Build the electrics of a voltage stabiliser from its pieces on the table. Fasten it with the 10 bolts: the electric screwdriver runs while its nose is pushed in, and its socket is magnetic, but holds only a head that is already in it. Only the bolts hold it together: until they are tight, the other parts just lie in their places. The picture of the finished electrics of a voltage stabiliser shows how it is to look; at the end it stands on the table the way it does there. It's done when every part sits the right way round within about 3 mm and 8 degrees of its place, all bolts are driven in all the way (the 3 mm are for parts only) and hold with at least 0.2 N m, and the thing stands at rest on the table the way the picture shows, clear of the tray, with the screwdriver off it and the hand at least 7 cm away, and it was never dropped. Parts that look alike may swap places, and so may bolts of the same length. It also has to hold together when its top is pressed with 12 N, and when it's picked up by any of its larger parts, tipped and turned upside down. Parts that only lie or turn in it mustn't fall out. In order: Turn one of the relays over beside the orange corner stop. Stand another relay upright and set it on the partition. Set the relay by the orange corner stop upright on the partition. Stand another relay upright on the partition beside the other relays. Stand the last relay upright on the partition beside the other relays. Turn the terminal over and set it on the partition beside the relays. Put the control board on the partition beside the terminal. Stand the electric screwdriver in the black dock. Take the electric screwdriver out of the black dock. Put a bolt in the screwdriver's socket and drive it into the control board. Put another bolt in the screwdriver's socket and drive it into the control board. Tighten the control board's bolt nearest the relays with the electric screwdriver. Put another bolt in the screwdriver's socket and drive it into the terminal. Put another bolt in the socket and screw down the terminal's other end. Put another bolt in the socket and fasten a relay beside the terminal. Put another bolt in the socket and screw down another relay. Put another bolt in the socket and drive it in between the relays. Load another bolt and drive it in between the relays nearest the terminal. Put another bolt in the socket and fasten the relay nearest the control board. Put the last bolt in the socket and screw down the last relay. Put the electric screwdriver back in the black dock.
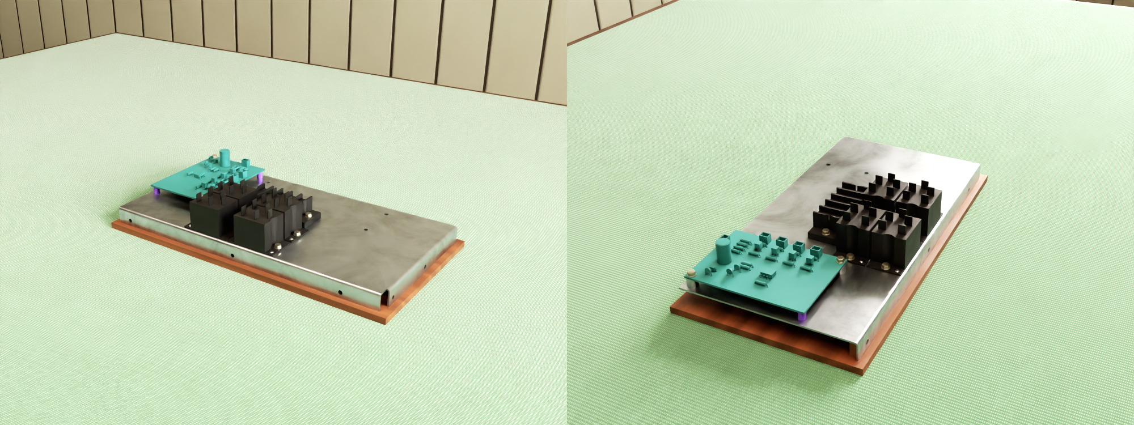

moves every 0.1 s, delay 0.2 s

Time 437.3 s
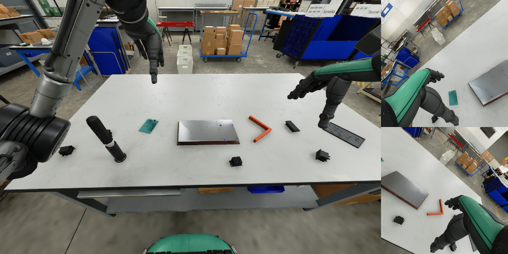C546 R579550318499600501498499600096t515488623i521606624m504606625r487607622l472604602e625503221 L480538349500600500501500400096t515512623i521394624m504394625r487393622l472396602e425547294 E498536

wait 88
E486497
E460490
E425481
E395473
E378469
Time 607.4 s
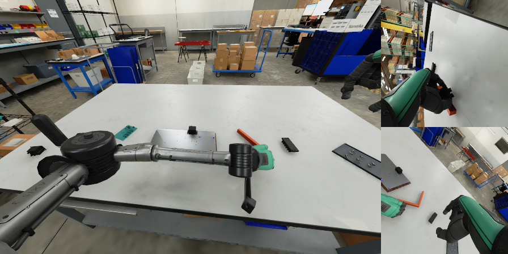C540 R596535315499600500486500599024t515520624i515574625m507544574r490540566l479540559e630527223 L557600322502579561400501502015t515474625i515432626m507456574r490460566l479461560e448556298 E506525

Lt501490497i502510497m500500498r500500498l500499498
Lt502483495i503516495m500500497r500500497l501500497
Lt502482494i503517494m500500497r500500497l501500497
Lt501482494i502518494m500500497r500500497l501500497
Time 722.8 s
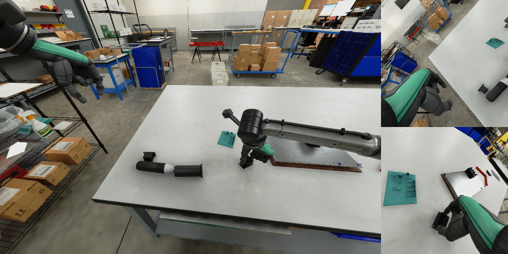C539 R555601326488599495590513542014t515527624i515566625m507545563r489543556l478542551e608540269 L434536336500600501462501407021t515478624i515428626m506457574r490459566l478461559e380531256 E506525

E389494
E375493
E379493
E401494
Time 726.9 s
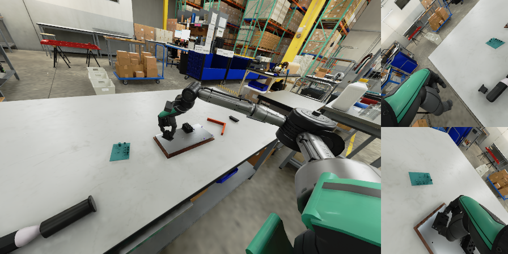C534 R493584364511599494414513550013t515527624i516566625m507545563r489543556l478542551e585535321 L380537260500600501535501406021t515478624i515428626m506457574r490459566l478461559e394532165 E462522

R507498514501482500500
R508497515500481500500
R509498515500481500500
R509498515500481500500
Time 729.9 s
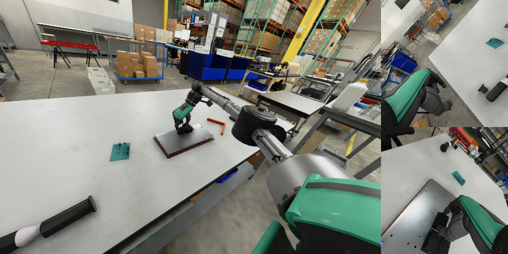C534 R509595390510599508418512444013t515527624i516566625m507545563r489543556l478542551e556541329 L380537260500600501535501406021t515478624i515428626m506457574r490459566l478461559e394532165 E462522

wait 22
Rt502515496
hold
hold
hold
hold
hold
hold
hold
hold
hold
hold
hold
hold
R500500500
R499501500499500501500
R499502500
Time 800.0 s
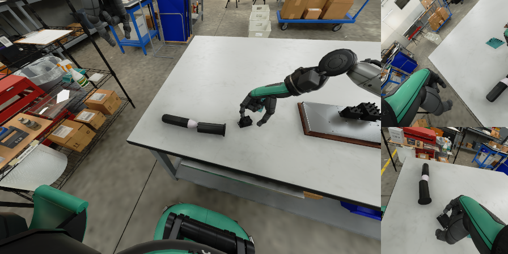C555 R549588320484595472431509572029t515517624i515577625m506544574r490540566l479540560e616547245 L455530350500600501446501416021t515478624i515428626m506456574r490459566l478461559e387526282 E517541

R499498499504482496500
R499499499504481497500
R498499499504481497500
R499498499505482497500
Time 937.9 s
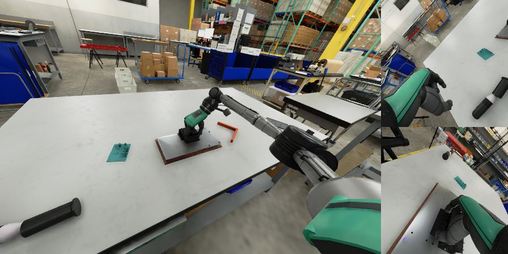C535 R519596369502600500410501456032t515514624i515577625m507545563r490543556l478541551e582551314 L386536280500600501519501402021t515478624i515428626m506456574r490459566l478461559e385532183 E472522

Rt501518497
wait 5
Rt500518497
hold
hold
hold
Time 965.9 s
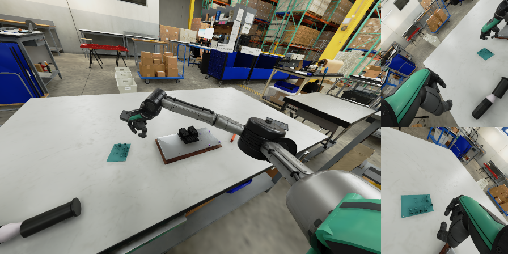C535 R456593360500600499420501561009t518529606i518564608m507544572r490541565l479539558e558550319 L386536280500600501519501402021t515478624i515428626m506456574r490459566l478461559e385532183 E472522

R466506494500518500500
R471510494501515500500e465499493
R480513495501511500500
R491515498
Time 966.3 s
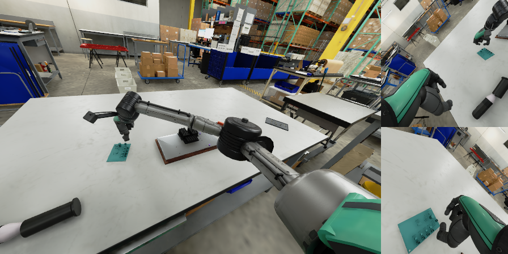C535 R444595358500600499437501578011t518529606i517565608m507543574r490541566l479539560e542550318 L386536280500600501519501402021t515478624i515428626m506456574r490459566l478461559e385532183 E472522

R498514499
hold
R500501500
hold
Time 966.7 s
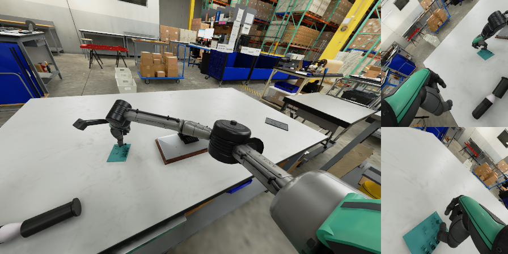C535 R438601357500600499445500583011t518529606i517565608m507543575r490541566l479539560e536552316 L386536280500600501519501402021t515478624i515428626m506456574r490459566l478461559e385532183 E472522

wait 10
R501501500
R501507500
R501513500
R501514500500499500500
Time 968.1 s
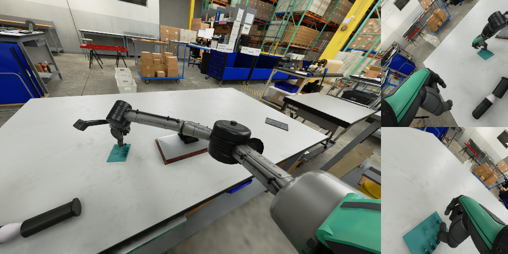C535 R438602357500600500445500583011t518529606i517565608m507543575r490541566l479539560e536552316 L386536280500600501519501402021t515478624i515428626m506456574r490459566l478461559e385532183 E472522

R500511500
hold
hold
Ri500499500
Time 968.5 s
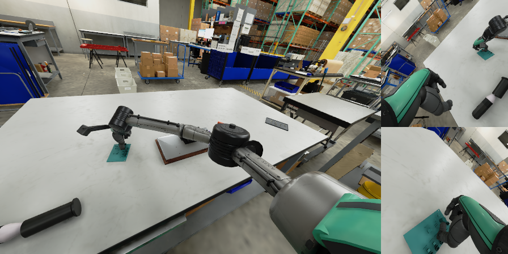C535 R439607357500600500444500583011t518529606i517565608m507543575r490541566l479539560e536554315 L386536280500600501519501402021t515478624i515428626m506456574r490459566l478461559e385532183 E472522

Rt500505500i501495500
R501500500
Ri501495500
Ri501495500
Ri500495500
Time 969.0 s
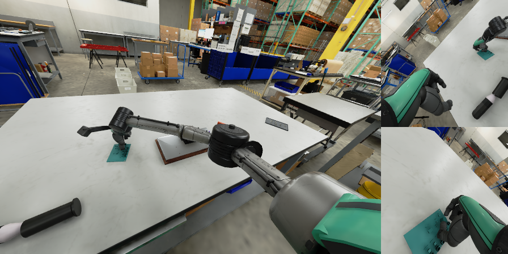C535 R439607357500600500444500583006t518532606i518561608m507543575r490541566l479539560e536554315 L386536280500600501519501402021t515478624i515428626m506456574r490459566l478461559e385532183 E472522

Rt500502500i500495500
Rt499500500i500499499
Rt500502499i501497498m499500499r500500499l500500499
Rt500504498i501495497m500500497r500500497l500500497
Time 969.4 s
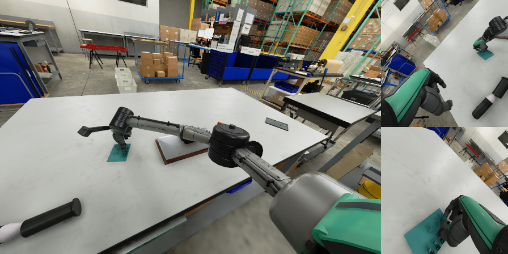C535 R439607357500600500444500583001t518534606i519556608m507544575r490540566l479539560e536554315 L386536280500600501519501402021t515478624i515428626m506456574r490459566l478461559e385532183 E472522

Rt501505498
Ri501495498m500500497r500500497l501500497
Rm500500497r500500497l501501498
Rm500500497l501501498
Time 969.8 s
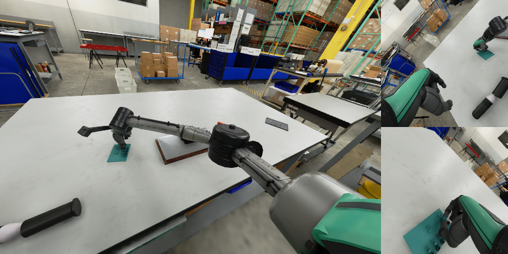C535 R439607357500600500444500583000t517534606i519555608m506544573r490541564l479539558e536554315 L386536280500600501519501402021t515478624i515428626m506456574r490459566l478461559e385532183 E472522

Rm500500497r500500497l500500498
Rm500500497l500500498
Rm500500497r500501497l500500498
Rm500500497r500501497l500501498
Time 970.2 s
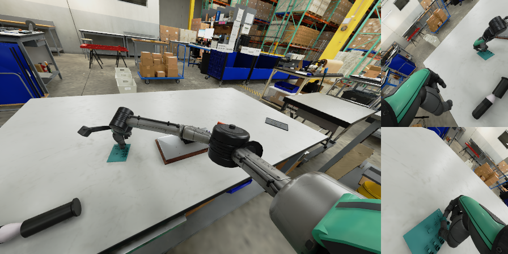C535 R439607357500600500444500583000t518534607i519555608m506544569r490541561l480540555e536554315 L386536280500600501519501402021t515478624i515428626m506456574r490459566l478461559e385532183 E472522

Rm500500497
Rr500501498
Rm500501498l500501499
Rr500501499
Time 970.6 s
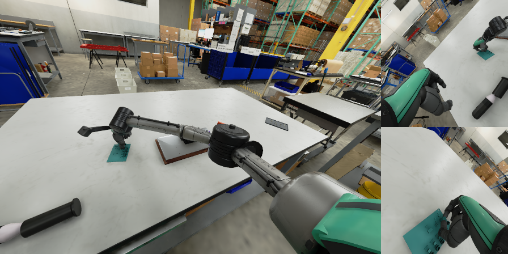C535 R439607357500600500444500583000t518534607i519555608m506544565r490541557l479541552e536554315 L386536280500600501519501402021t515478624i515428626m506456574r490459566l478461559e385532183 E472522

Rr500501499l499501499
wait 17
R500499500
R500491499500502500500
R500481499500504500500
R505472500500509500500i500495497
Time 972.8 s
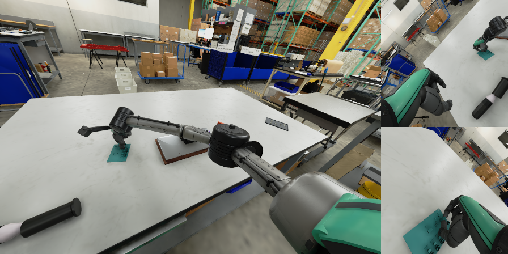C535 R439607357500600500444500583000t518534607i519555608m506545563r490543556l478542551e536554315 L386536280500600501519501402021t515478624i515428626m506456574r490459566l478461559e385532183 E472522

R512470501500515500500e505486505
R522476502500518500500
R528484504500519500500
R531490505500519500500
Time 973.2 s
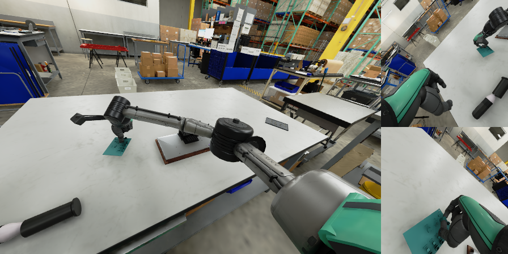C535 R442596357499600500458499591000t518534607i519555608m506545563r490543556l478542550e537550317 L386536280500600501519501402021t515478624i515428626m506456574r490459566l478461559e385532183 E472522

R532493505500519499500
R531495504499520499500
R530495505499520500500e512496502
R529496504500519500500
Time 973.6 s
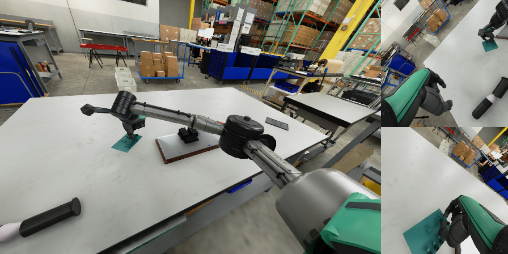C535 R455592359499600501484499599000t518534607i519555608m506545563r490543556l478542550e543549318 L387536279500600501519501402021t515478624i515428626m506456574r490459566l478461559e385532183 E472522

R529496503500519499500
R527497502500519499500
R526496504500519499500
R525496503499519500500
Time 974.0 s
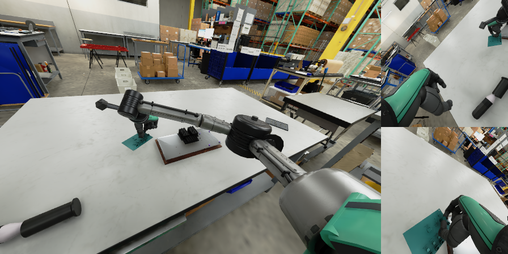C535 R466590360498600501512499599000t518534607i519555608m506545563r490543556l478542550e548548319 L386536280500600501519501402021t515478624i515428626m506456574r490459566l478461559e385532183 E472522

R526496503499519500500
R526497503500519499500t500505497
R525497504500519499500
R525496504499519500500e505497501
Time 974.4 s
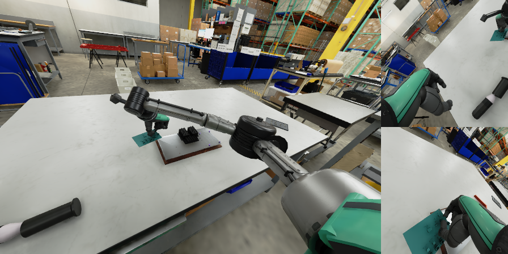C535 R477589362498600501539500592000t518534607i519555608m506545563r490543556l478542550e552549319 L386536280500600501519501402021t515478624i515428626m506456574r490459566l478461559e385532183 E472522

R525496504499519500500e507492502
R525495504500519499500e507489502
R526495504500519499500e507489502
R526495503500519500500e509484502
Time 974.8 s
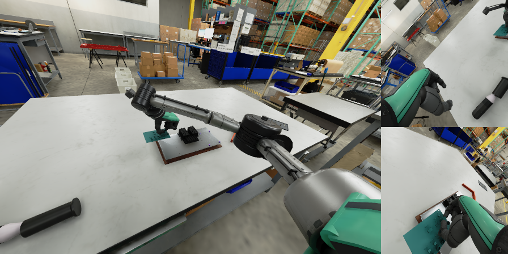C535 R486587363498600501560500580000t517535606i519555608m506545563r490543556l478542550e554548320 L386536280500600501519501402021t515478624i515428626m506456574r490459566l478461559e385532183 E472522

R525496503500519500500e509478502
R526496503500519500500e509476501
R526495503500519500500e508477500
R526495503500519500500e508479500
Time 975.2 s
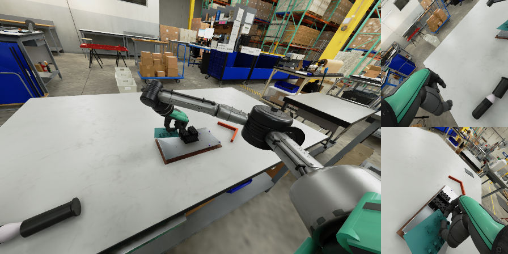C535 R499585365499600502582500557000t517535606i519555608m506545563r490543556l478542550e558541320 L386536280500600501519501402021t515478624i515428626m506456574r490459566l478461559e385532183 E472522

R525496503499519500500e507482500
R525497504499519500500e506485499
R524495504500519500500e506485498
R525494503500519500500e506485498
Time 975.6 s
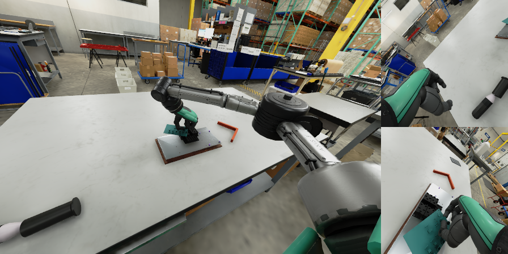C535 R510584366499600502595500533000t517535606i519555608m506545563r490543556l478542550e562532320 L387536279500600501519501402021t515478624i515428626m506456574r490459566l478461559e385532183 E472522

R526495503500519500500e507486498
R527494504500519500500i501494497e508487497
R528495504499519500500e508489497
R529495503499519500500e508490497
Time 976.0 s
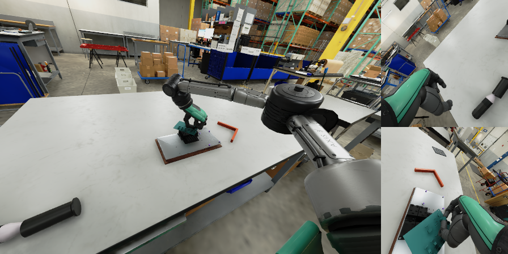C535 R520582368499600503600500505000t517535606i519555608m506545563r490543556l478542550e565526319 L386536280500600501519501402021t515478624i515428626m506456574r490459566l478461559e385532183 E472522

R528497503500519499500e508492498 Le499503502
R528495504500519500500e508491497
R530497504500519500500e509494497 Le499503502
R530497504500518500500
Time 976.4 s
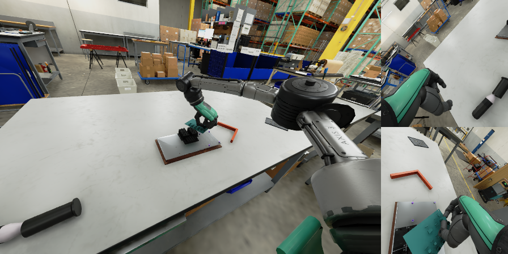C535 R532580369500600503597500478000t517534606i519554608m506545563r490543556l478542550e569521318 L386536280500600501519501402021t515478624i515428626m506456574r490459566l478461559e385530183 E472522

R529509503500518499500
R521515504500517500500
R513523502500515500500e499509502
R506525500500513500500
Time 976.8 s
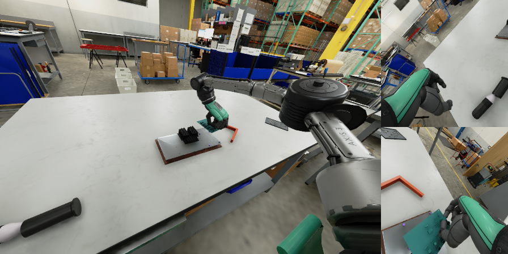C535 R543581371501600502589500455000t517534606i519554608m506545563r490543556l478542550e573521317 L386536280500600501519501402021t515478624i515428626m506456574r490459566l478461559e385532183 E472522

R501522499500511500500
R500520499500507500500
R500518499t500505498
R500516499
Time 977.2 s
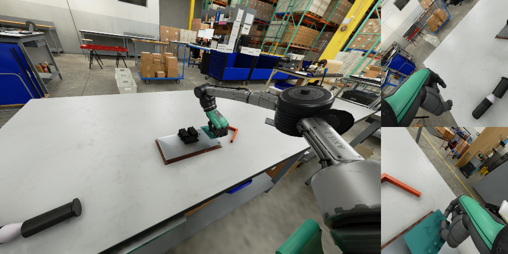C535 R547592371501600502578500437000t517534606i519554608m506545563r490543556l478542550e572526318 L386537280500600501519501402021t515478624i515428626m506456574r490459566l478461559e385532183 E472522

R500513499
R500508499
hold
hold
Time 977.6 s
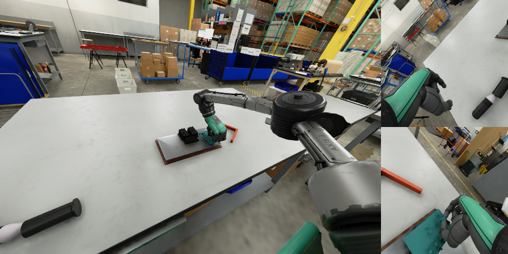C535 R547599371502600502577500437000t517534607i519554608m506545563r490543556l478542550e571529319 L386537280500600501519501402021t515478624i515428626m506456574r490459566l478461559e385532183 E472522

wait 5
Rt501505497
hold
hold
hold
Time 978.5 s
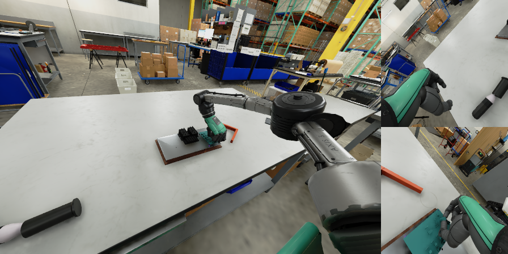C535 R547599371501600502577500437000t517534607i519554608m506545563r490543556l478542550e571530319 L386537280500600501519501402021t515478624i515428626m506456574r490459566l478461559e385532183 E472522

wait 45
R501500500501500500500
R501500499502501499500i501495496
Re499492500
R501500499501500499500e496488500
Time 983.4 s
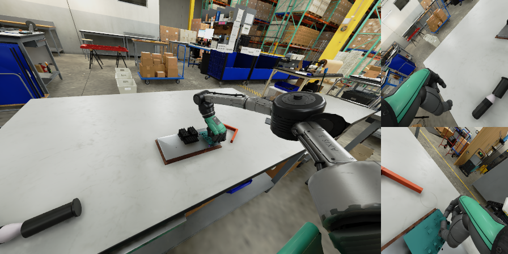C535 R547599371501600502577500437000t517534607i519554608m506545563r490543556l478542550e571530319 L386537280500600501519501402021t515478624i515428626m506456574r490459566l478461559e385532183 E472522

R501501499501500499500
hold
R501502499
R500502500
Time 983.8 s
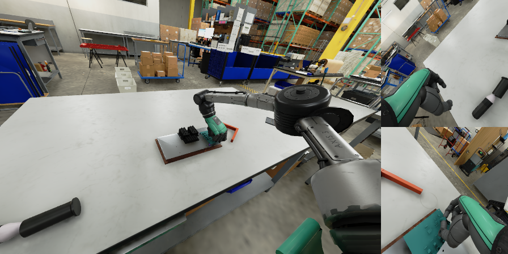C535 R547599370503600505577501436000t517534607i519554608m506545563r490543556l478542550e571526318 L387536279500600501519501402021t515478624i515428626m506456574r490459566l478461559e385532183 E472522

R500502500
R500502500t500504499i501496498
Rt500501499i500498499
Rt500499500i500501500
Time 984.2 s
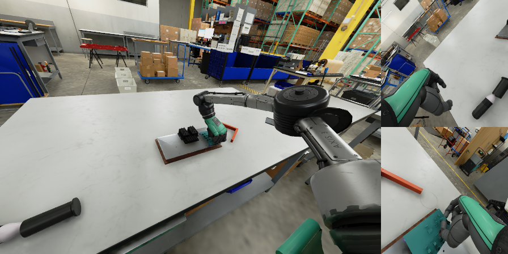C535 R547600370503600505577501436000t517534606i519554608m506545563r490543556l478542550e571526318 L386536280500600501519501402021t515478624i515428626m506456574r490459566l478461559e385532183 E472522

Rt500498500
Rt500497500i500503500
Rt500497500i499504500m500500501r500500501
Rt500495501i499509500m500499505r500499502l500499501
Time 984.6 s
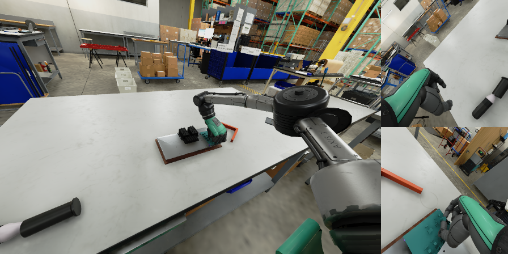C535 R547600370503600505577501436002t517533606i519555607m506545563r490543556l478542550e571527318 L386536280500600501519501402021t515478624i515428626m506456574r490459566l478461559e385532183 E472522

Rt500498500m500500506r500498506l500499504
Rm500500506r500499504l501498507
Rm500500506r500497504
Rm500499505r500499505l500500503
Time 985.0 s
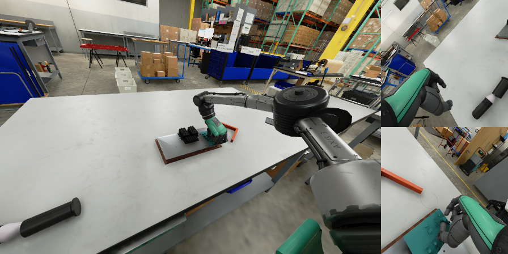C535 R547600370503600505577501436010t517529607i518563607m506544567r490542558l478541552e571527318 L386536280500600501519501402021t515478624i515428626m506456574r490459566l478461559e385532183 E472522

Rl500500502
Rr500501503
Rm500500501l501499502
hold
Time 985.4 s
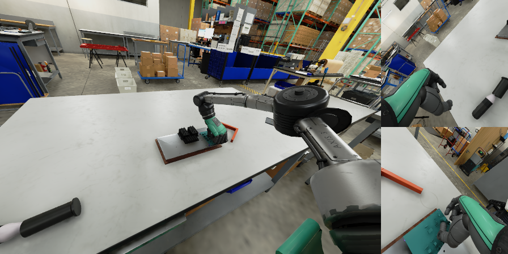C535 R547600370503600505577501436010t517529606i518565608m506543574r490540565l478540558e571527318 L386536280500600501519501402021t515478624i515428626m506456574r490459566l478461559e385532183 E472522

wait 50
R501499501498499501500
R503498502496498502500t500502500i500499500
R502498502497498502500t500505500i500495500
hold
Ri500495500
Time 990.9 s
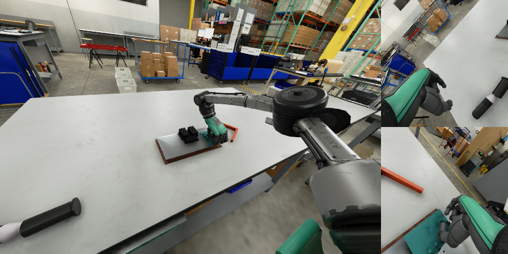C535 R548600371502600502578500437010t517530606i518565608m506543574r490540566l479539560e570527319 L386536280500600501519501402021t515478624i515428626m506456574r490459566l478461559e385532183 E472522

Ri500495500
Rt500501500i500495500
Rt500502500i500499500
R501498500t500500499i500499499
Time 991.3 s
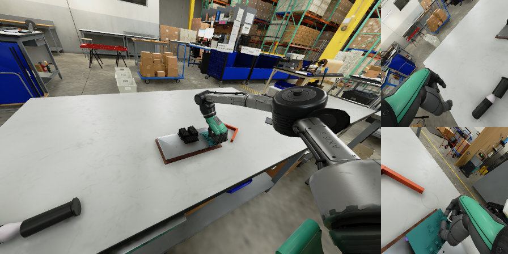C535 R548600371501600501578500438002t517534607i518559608m506543574r490540566l479539560e570527319 L386536280500600501519501402021t515478624i515428626m506456574r490459566l478461559e385532183 E472522

R501495500t501502498i501497498m500500498r500500498l500500498
R500493499t501503497i501495497m500500497r500500497l500500497
R500494499m500500497
R500496500t500505498i500495498m500500497r500500497l501500497
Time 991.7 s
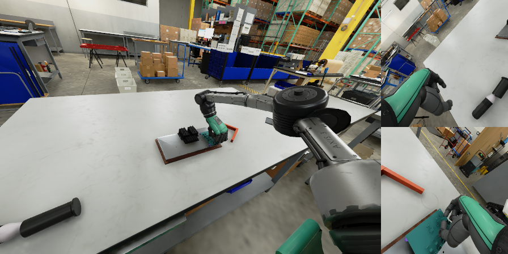C535 R548599371501600501578500438002t517534606i518558608m506543574r490540566l479539560e571527318 L386536280500600501519501402021t515478624i515428626m506456574r490459566l478461559e385532183 E472522

R500498500499500500500t500504499i501495498m500500497r500500497
Rm500500497l501501498
Rm500500497r500500497l500500498
Rm500500497l500500498
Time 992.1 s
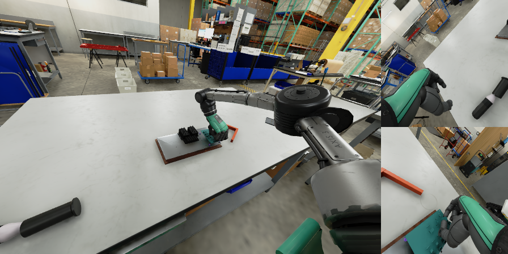C535 R548597371501600501578500438000t518535606i519556608m507543570r490540561l480539555e571526318 L386536280500600501519501402021t515478624i515428626m506456574r490459566l478461559e385532183 E472522

Rm500500497r500501497l500500498
Rm500500497
Rl500501499
Rm500501498r499501499
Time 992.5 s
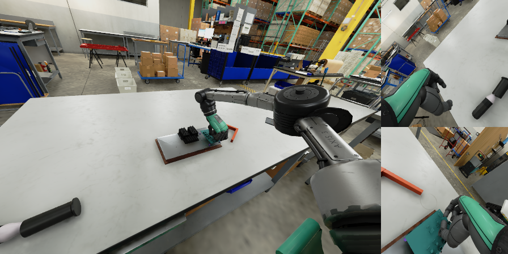C535 R548597371501600500578499438000t518535606i519556608m507544566r490541558l479539553e571526318 L386536280500600501519501402021t515478624i515428626m506456574r490459566l478461559e385532183 E472522

Rl500501499
Rm500501499
Rr500501499l500501499
hold
Rr500501499l500501500
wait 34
Rt501504499
hold
hold
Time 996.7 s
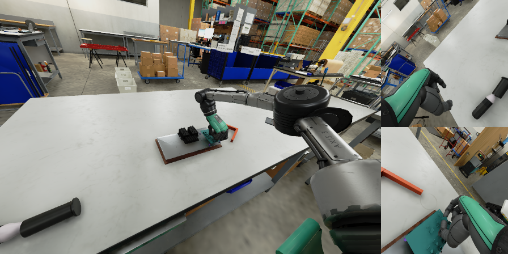C535 R548597371501600500578499438001t518535606i519556608m507545563r490543556l478542551e571526318 L386536280500600501519501402021t515478624i515428626m506456574r490459566l478461559e385532183 E472522

hold
hold
R500500500
R499501500500501499500
R498503501500501498500
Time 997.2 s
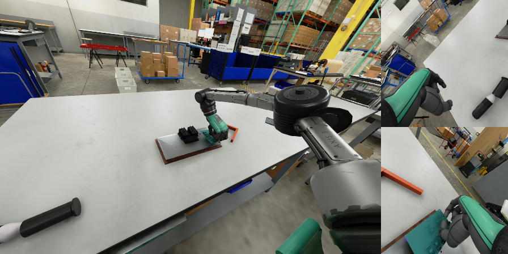C535 R548597371501600500578499438001t518535606i519556608m507545563r490543556l478542551e571526318 L386536280500600501519501402021t515478624i515428626m506456574r490459566l478461559e385532183 E472522

R498503501500502498500
R499503500
R500502500
R500502500
